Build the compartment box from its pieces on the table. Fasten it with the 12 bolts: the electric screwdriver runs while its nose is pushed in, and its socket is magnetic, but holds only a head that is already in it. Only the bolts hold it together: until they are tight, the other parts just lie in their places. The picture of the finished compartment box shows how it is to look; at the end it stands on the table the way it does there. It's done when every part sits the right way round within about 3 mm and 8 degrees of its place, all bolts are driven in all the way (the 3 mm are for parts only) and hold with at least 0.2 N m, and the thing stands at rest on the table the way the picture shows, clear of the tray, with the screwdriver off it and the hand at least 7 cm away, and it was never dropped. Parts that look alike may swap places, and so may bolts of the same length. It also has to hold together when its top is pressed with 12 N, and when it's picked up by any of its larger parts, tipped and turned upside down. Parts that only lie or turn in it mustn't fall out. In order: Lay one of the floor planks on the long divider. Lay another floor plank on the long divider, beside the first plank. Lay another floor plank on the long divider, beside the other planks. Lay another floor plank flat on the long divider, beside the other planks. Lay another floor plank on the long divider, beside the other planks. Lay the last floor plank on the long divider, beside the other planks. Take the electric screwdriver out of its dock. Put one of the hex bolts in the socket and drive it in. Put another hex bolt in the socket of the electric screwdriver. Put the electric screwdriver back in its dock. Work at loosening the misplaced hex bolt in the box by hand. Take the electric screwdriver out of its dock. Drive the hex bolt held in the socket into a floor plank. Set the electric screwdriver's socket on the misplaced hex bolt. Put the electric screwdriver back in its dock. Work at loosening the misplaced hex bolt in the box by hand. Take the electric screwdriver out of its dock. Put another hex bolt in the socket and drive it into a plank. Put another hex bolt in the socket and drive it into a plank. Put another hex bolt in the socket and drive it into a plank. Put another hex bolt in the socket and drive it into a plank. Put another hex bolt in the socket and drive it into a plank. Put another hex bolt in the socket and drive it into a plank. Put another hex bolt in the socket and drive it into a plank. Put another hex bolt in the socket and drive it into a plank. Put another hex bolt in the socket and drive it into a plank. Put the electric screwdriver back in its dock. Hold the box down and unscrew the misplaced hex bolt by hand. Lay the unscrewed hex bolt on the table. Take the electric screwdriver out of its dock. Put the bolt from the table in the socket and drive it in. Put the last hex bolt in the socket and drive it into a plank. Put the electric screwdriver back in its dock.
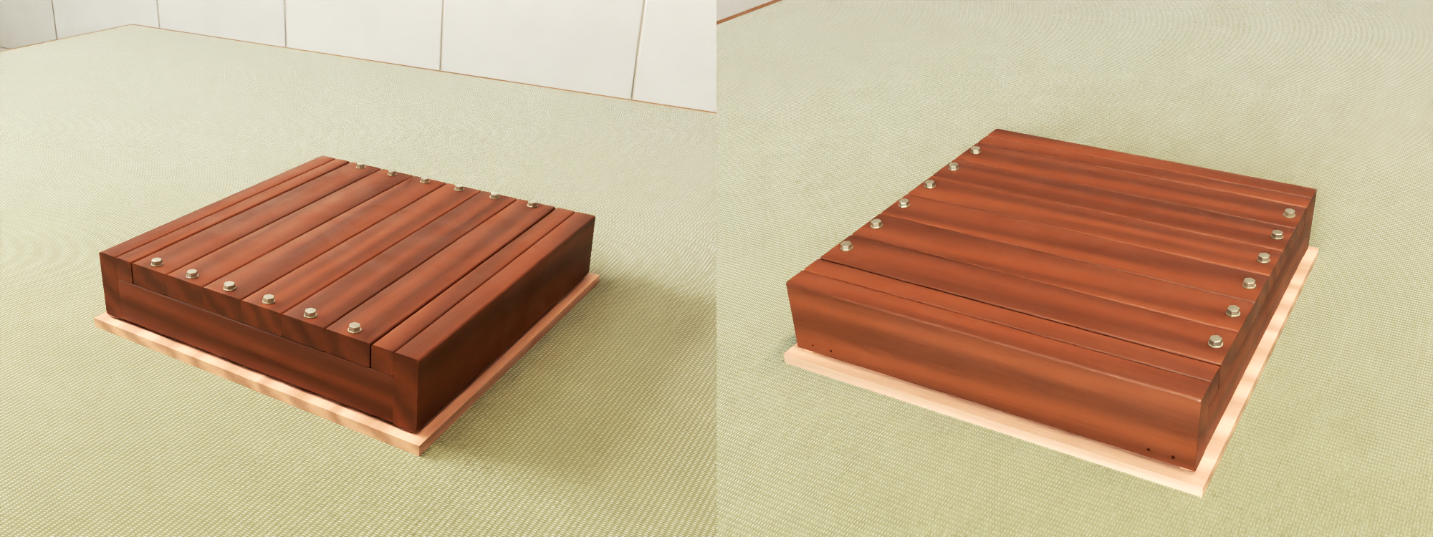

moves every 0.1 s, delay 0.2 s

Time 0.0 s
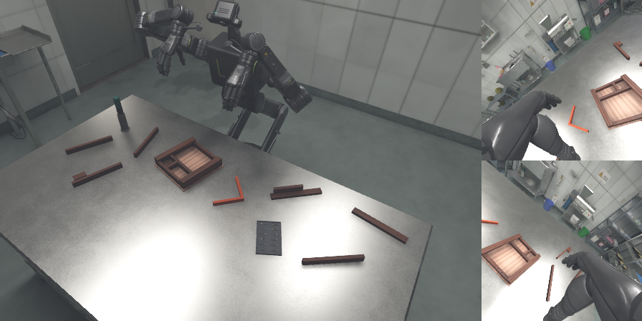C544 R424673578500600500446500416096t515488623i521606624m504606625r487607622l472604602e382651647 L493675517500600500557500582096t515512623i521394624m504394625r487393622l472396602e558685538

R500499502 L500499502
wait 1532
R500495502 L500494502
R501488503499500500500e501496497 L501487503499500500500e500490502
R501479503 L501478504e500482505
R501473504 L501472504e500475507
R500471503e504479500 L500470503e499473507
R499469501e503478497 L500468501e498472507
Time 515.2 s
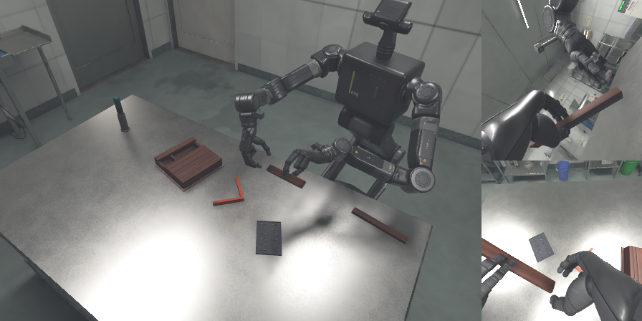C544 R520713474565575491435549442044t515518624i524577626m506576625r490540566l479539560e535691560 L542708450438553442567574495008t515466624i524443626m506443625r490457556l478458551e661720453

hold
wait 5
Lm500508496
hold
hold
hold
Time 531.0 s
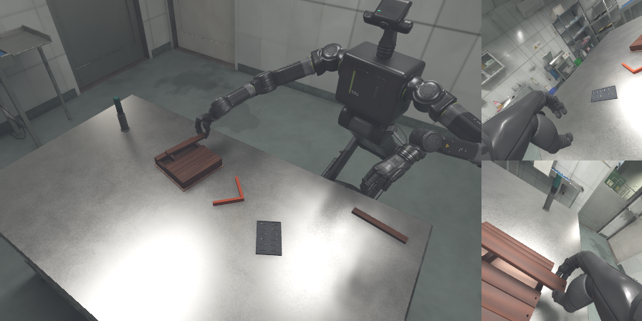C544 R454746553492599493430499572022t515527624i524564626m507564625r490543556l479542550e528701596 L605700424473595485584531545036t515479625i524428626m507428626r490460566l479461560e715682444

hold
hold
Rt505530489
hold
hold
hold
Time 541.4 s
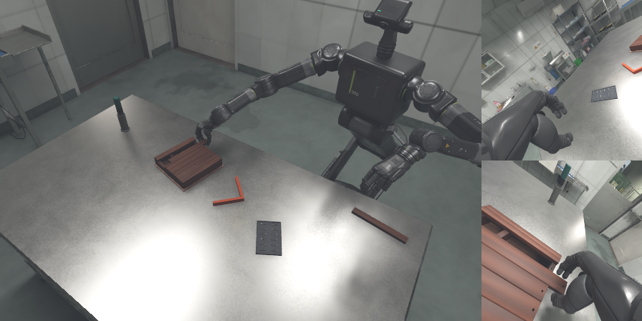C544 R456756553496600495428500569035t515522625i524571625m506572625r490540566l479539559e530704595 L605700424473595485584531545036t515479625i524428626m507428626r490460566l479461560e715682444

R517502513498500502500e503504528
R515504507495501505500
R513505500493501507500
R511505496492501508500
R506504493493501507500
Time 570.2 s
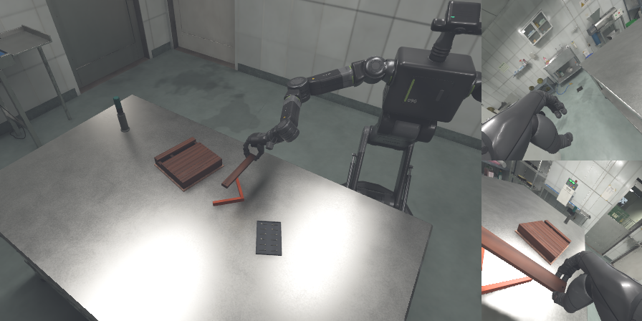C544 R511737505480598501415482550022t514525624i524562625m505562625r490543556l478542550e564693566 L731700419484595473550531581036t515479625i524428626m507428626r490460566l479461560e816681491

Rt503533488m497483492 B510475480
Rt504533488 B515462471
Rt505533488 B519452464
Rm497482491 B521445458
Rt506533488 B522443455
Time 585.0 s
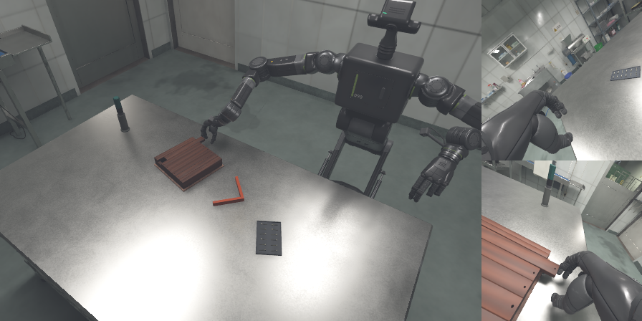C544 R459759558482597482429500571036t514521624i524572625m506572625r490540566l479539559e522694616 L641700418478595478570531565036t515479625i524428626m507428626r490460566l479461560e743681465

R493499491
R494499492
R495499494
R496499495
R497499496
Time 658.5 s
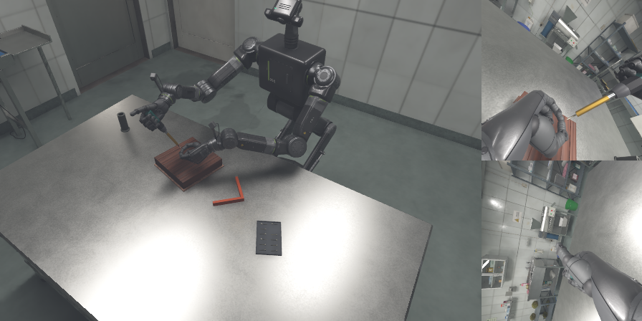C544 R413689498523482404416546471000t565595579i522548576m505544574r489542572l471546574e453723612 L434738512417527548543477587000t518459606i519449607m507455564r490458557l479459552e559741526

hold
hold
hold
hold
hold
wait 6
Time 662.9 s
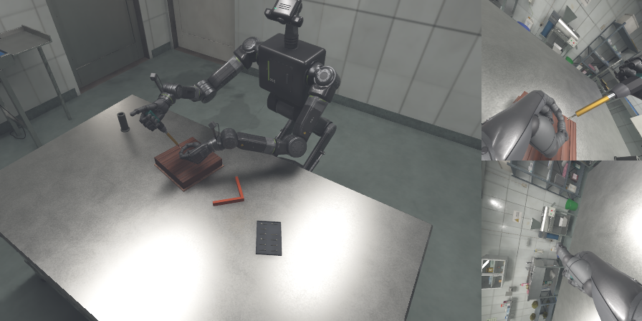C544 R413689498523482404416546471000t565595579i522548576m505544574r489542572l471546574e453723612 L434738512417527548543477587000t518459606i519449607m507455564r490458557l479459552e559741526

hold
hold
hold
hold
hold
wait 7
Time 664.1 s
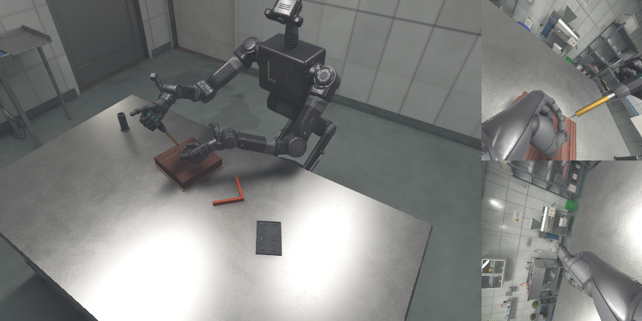C544 R413689498523482404416546471000t565595579i522548576m505544574r489542572l471546574e453723612 L434738512417527548543477587000t518459606i519449607m507455564r490458557l479459552e559741526

hold
hold
hold
hold
hold
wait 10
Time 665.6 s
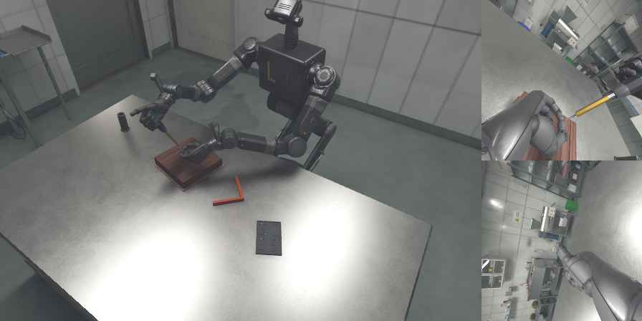C544 R413689498523482404416546471000t565595579i522548576m505544574r489542572l471546574e453723612 L434738512417527548543477587000t518459606i519449607m507455564r490458557l479459552e559741526

hold
hold
hold
hold
hold
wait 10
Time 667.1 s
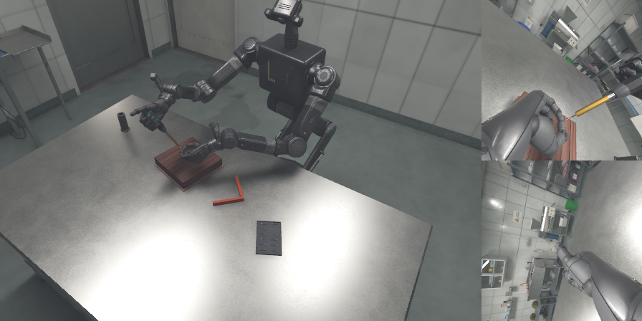C544 R413689498523482404416546471000t565595579i522548576m505544574r489542572l471546574e453723612 L434738512417527548543477587000t518459606i519449607m507455564r490458557l479459552e559741526

hold
hold
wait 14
R502498500 L502499500
R505499497501500502500 L507499495499500499500t500498499i500501500m500501501r500500501l500500501
R508499493501501505500 L514499488498500496500t500502500i499497501m500499504r500501504
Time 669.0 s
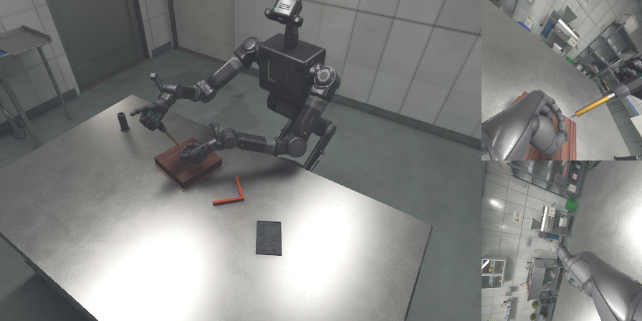C544 R413689498523482404416546471000t565595579i522548576m505544574r489542572l471546574e453723612 L434738512417527548543477587000t518459606i519449607m507455564r490458557l479459552e559741526

R512500489501502507500 L522499480496499493500t500504501i499493501m500501505r500502507l500501504
R513501488501503508500 L527499474495499491500t500505501m500503506r500502506l501502507e517491479
R515502487501503509500 L532501469494498489500m499502505r500501505
R515502487502504510500 L534502466494498488500l500501504
R517503486502504511500 L535502464493498487500
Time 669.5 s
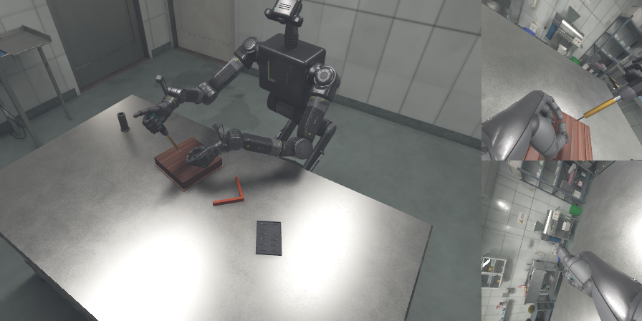C544 R417690493522486404411538474000t565595579i522548576m505544574r489542572l471546574e455724610 L444738503419539545539477589000t517463606i518443608m507458571r490460564l479460558e565739520

R518504485501504511500 L534501465493499487500m500499502e519483477
R518505484501504511500 L534501465493499486500
R517506483502504511500e515504486 L535502464493498486500
R517506484502504511500 L535502463493498487500
R516507484501504511500 L534502464493498487500
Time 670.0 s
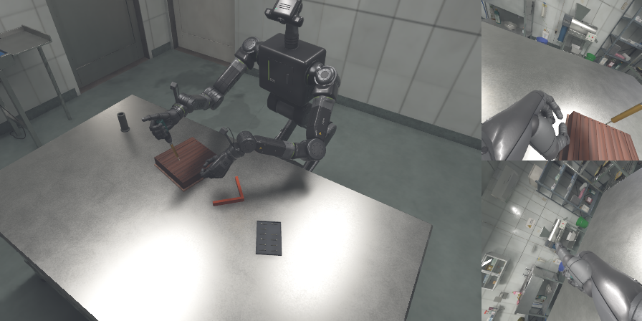C544 R425693485518492402404520481000t565595579i522548576m505544574r489542572l471546574e462727603 L462741484430562536531480593000t517465607i518442608m506457574r490460566l479461560e575732509

R515508486501503510500 L534501464493498487500
R513509489501503508500e513502491 L533502465493498487500
R510511492501503506500e507501495 L533502465493498487500
R508511493501502505500e505500497 L534502465493498486500
R505511495501501504500e503500498 L535502465493498486500
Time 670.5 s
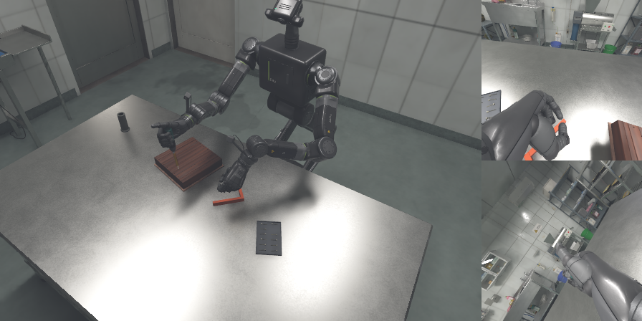C544 R433698477513496401401503487000t565595579i522548575m505544574r489542572l471546574e471729597 L480743465445580525523485596000t517465607i518442608m506457574r490460566l479461560e584725502

R504508497501501503500e502499499 L534502465493498487500
R502507499e500499500 L534502466493498487500
R501505500500500501500e498499500 L533502465493498487500
R500504501e497499501 L532502465493498487500
R500503502e496498501 L532503465493498487500
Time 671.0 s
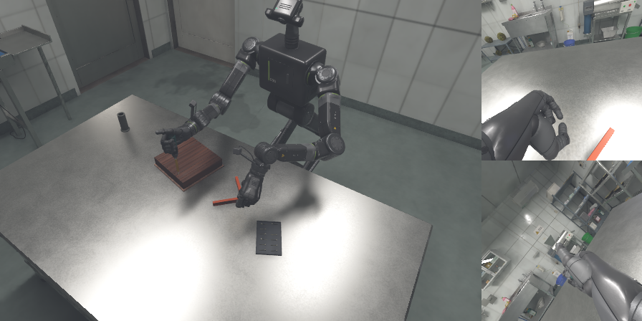C544 R435704474511498401401498489000t565595579i522548575m505544574r489542572l471546574e472730596 L499745446465593514517492598000t517465607i518442608m506457574r490460566l479461560e589717497

L533501465493498487500
R500499502 L534501465493498487500
L531504468493498488500
L526510473494498489500
L520517480495499492500
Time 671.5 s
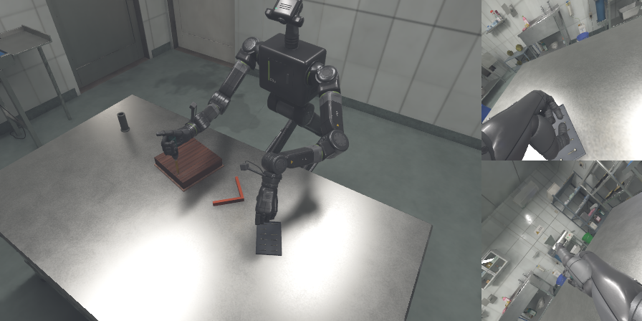C544 R435705474512497401401497489000t565595579i522548575m505544574r489542572l471546574e471730597 L516747428486599503513499599000t517465607i518442608m506457574r490460566l479461560e591712495

L513521486496499494500
L508523493e496503502
L503522497
L502517500
L500512502
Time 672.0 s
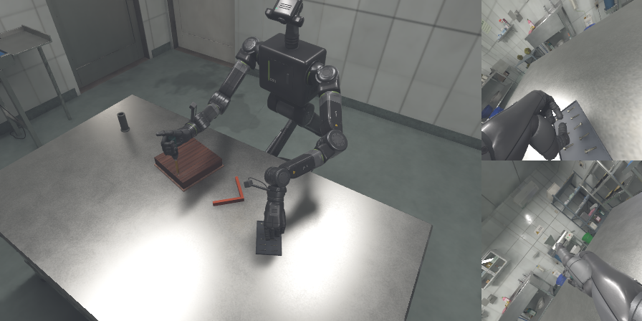C544 R435705474512497401401497489000t565595579i522548575m505544574r489542572l471546574e471730597 L526758417499600496511504599000t517465607i518442608m506457574r490460566l479461560e590712495

L500505502
hold
hold
hold
hold
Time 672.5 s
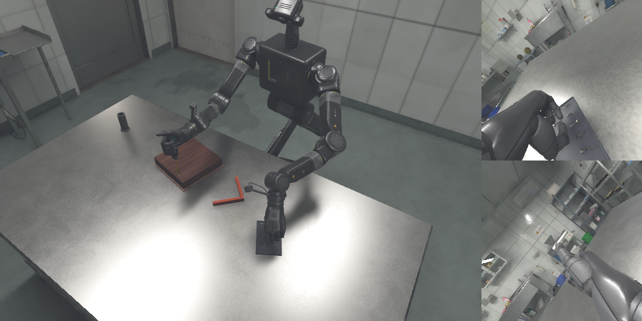C544 R435705474512497401401498489000t565595579i522548575m505544574r489542572l471546574e472730597 L526763417499600495511505599000t517465607i518442608m506457574r490460566l479461560e590714496

hold
hold
hold
hold
hold
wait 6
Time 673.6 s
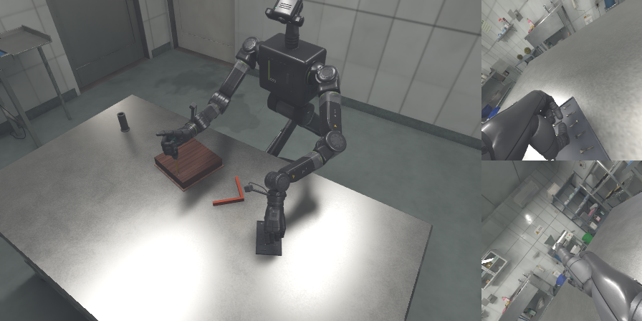C544 R435705474512497401401497489000t565595579i522548575m505544574r489542572l471546574e472730597 L526763417499600495511505599000t517465607i518442608m506457574r490460566l479461560e590714496

hold
R500499503
R500499505499500501500
R499500506
R500501505499500501500
R500502504
R501502502
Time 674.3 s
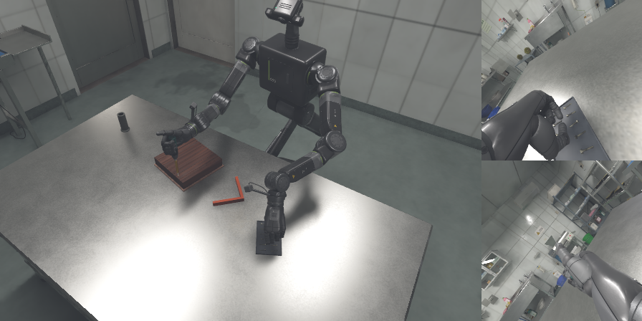C544 R434706475512496401401497489000t565595579i522548575m505544574r489542572l471546574e472731598 L526763417499600495511505599000t517465607i518442608m506457574r490460566l479461560e590714496

hold
R500499501500500500500
hold
hold
hold
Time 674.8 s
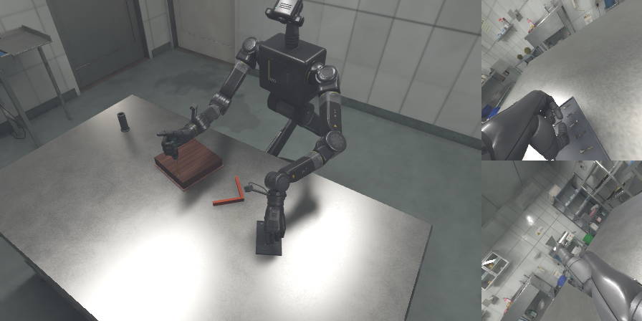C544 R435707476512496401401496489000t565595579i522548575m505544574r489542572l471546574e473732599 L526763417499600495511505599000t517465607i518442608m506457574r490460566l479461560e590714496

hold
R501499502
R501501501
hold
R500500501l500499499
hold
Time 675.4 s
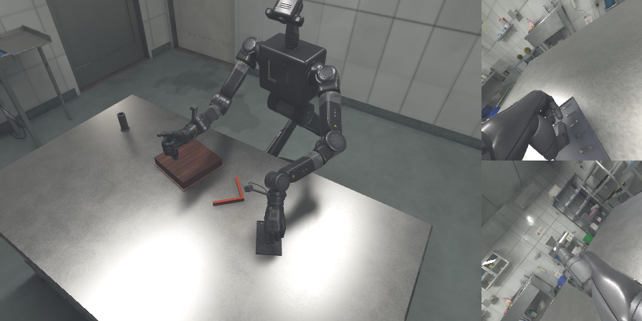C544 R435707476512496401401496489000t565595579i522548575m505544574r489542572l471546574e473732598 L526763417499600495511505599000t517465607i518442608m506457574r490460566l479461560e590714496

hold
hold
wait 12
R500500502
R500502502e499501500
R500503502
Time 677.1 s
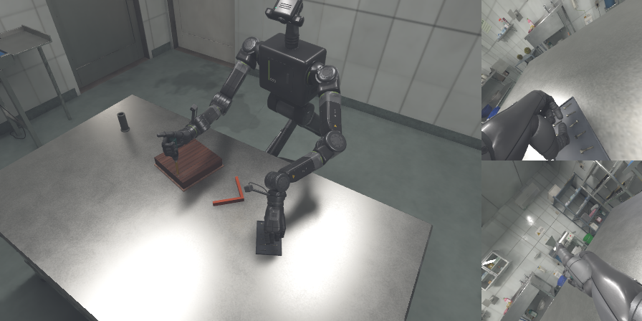C544 R435708476512496401401496489000t565595579i522548575m505544574r489542572l471545574e473732598 L526763417499600495511505599000t517465607i518442608m506457574r490460566l479461560e590714496

R500503502
R500501502 L500498501
R500501502
R500501501
R500502501
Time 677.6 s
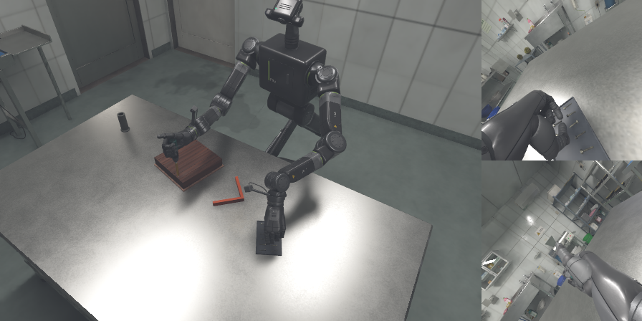C544 R435710476512495401401496489000t565595579i522548575m505544574r489542572l471545574e474733599 L526763417499600495511505599000t517465607i518442608m506457574r490460566l479461560e590714496

Re499498499
R501500501e497497500
hold
Rl500499499
hold
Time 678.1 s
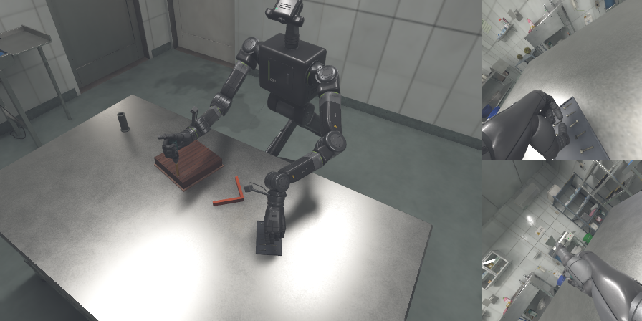C544 R435711476512496401401496489000t565595579i522548575m505544574r489542572l471545574e474733599 L526763417499600495511505599000t517465607i518442608m506457574r490460566l479461560e590714496

hold
hold
R500501501l500500498
R500502501
R500503501
R499504501
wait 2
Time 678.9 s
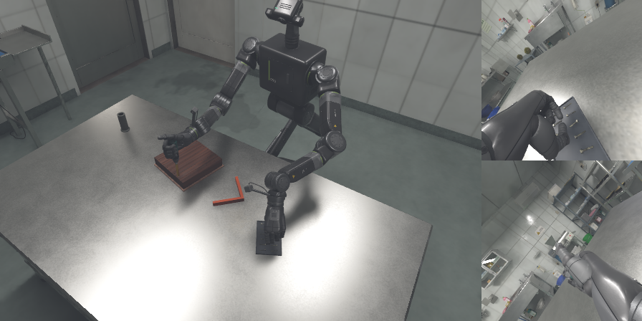C544 R435711475512496401401496488000t565595579i522548575m505544574r489542572l471545573e473733599 L526763417499600495511505599000t517465607i518442608m506457574r490460566l479461560e589714496

hold
hold
Rr500500497
R500502502e517508494
R500503502
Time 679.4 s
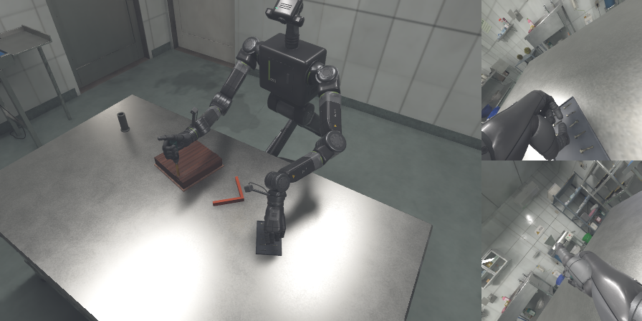C544 R435712475512497401401496488000t566595579i522548575m505544574r489542572l471545573e473733599 L526763417499600495511505599000t517465607i518442608m506457574r490460566l479461560e589714496

R500504502
hold
Rr500500497
R499503502
R499504502
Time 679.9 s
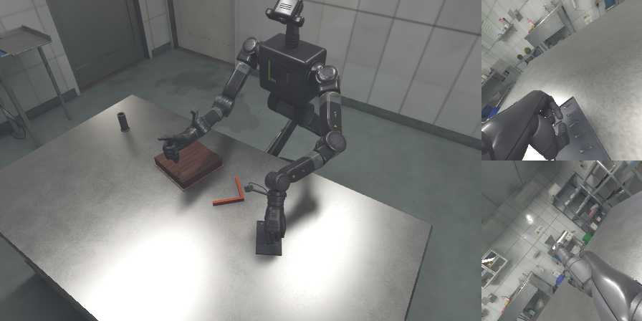C544 R435712475512497401401496488000t566595579i522548575m505544573r489542572l471545573e476734597 L526763417499600495511505599000t517465607i518442608m506457574r490460566l479461560e589714496

hold
Rr500500496
hold
L498499501500500499500
R499504502 L493502502
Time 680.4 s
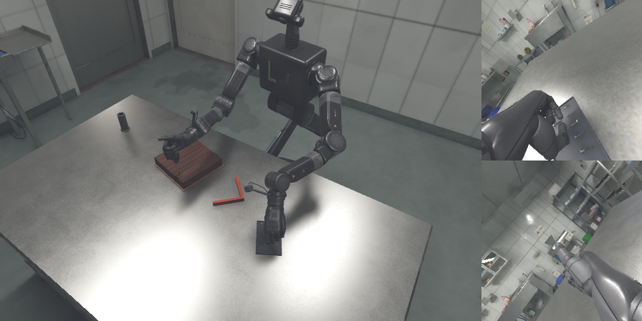C544 R435712475512497401401496488000t566594579i522548575m505544573r489541571l471545573e477734597 L526763417499600495511505599000t517465607i518442608m506457574r490460566l479461560e589714496

L489505503
Rm500501496 L491508503499499500500
L497508501
L500508501
L501506501
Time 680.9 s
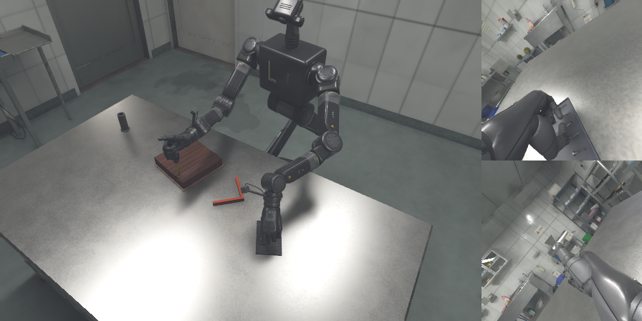C544 R435712475512497401401496488000t566594579i522548575m505544573r489541571l471545573e477734597 L523764418500600496511504599000t517465607i518442608m506457574r490460566l479461560e585714496

L500503501
hold
L499500501
hold
L500500501
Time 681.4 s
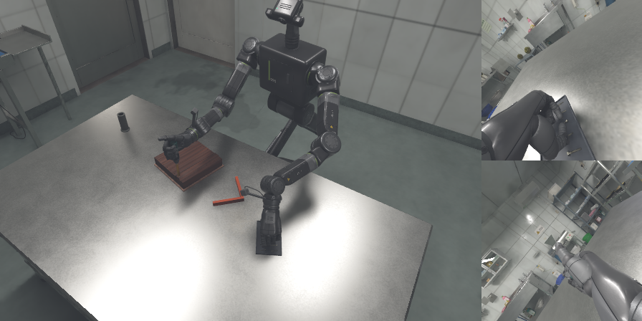C544 R435712475512497401401496488000t566594579i522548575m505544573r489541571l471545573e477734597 L523768418500600495510505599000t517465607i518442608m506457574r490460566l479461560e585716497

hold
hold
hold
Le494512507
Lt500496500i500505501
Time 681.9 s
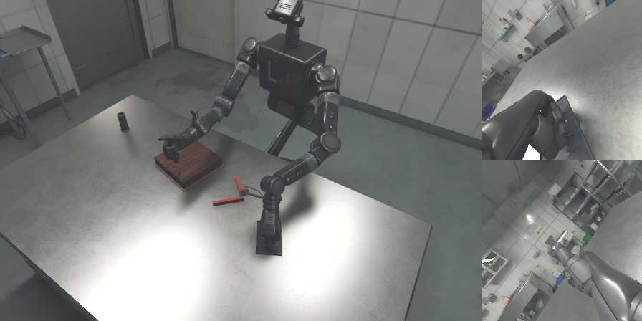C544 R435712475512497401401496488000t566594579i522548575m505544573r489541571l471545573e477734597 L523768418500600495510505599000t517464607i518442608m506457574r490460566l479461560e585716497

Li500505500
Li501505500
R499505502m500501496 Lt500497500i501504500
Lt500496500i500503500
Lt500500499i500501499
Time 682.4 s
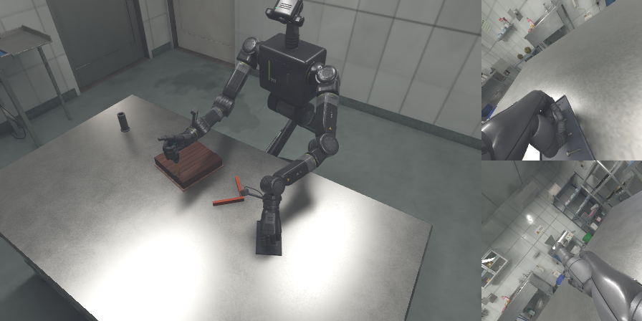C544 R435712475512497401401496488000t566594579i522548575m505543573r489541571l471545573e477734597 L523768418500600495510505599000t518461607i519446608m506457574r490460566l479461560e583719499

Lt501498497i501503497m500500499r500500499l500500499
Lt501496496i501506496m500500497r500500497l500500497
Lt501494497l501500497
Lm500500497r500500497l501499497
Lm500500497r500500497l501499497
